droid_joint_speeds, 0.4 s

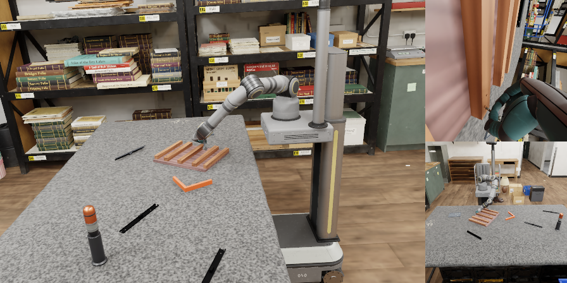R joints -48 74 -42 89 -25 42 62, 494 -54 39, -38 -67 -64, 87 -50 0, 0, tips 15 33 90, 16 44 92, 6 37 58. Torso joints 572. Base. Camera 408 1757 743, 2 -93 -36, -100 0 -6

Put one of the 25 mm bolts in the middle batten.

[0.00, 0.01, 0.00, 0.00, 0.00, 0.00, 0.00, 1.00, 0.000, 0.000, 0.000, 0.000, 0.000, 0.000, 0.000, 0.000, 0.000, 0.000, 0.000, 0.000, 0.000]
